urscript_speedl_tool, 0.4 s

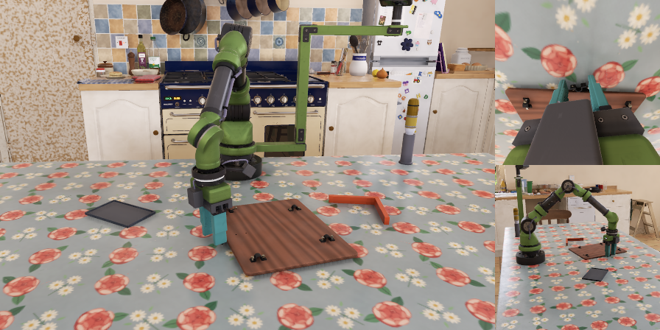R -69 410 786, 6 100 3, -54 0 84, 41. Camera 433, 0 31 95, 100 -1 0

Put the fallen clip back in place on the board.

speedl(in_tool([0.000, -0.001, 0.008, 0.00, 0.00, 0.00]), a=5)
rq_move(144)
